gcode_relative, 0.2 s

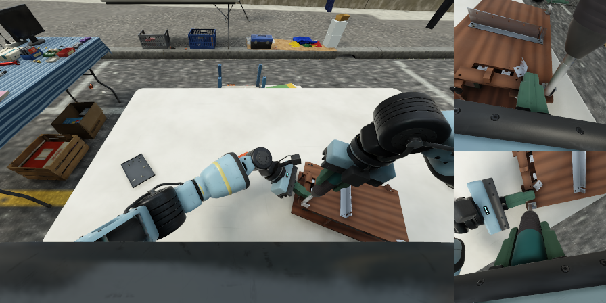R 349 -258 236, 4 6 -100, -41 -91 -7, 32. L 378 -264 94, -37 -81 -45, -91 42 0, 0. Base. Camera 155 0 610, 62 0 -78, 0 -100 0

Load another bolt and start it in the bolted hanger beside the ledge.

T1 G91 G1 X0.0 Y0.0 Z0.0 A0.0 B0.0 C0.0 S0.4
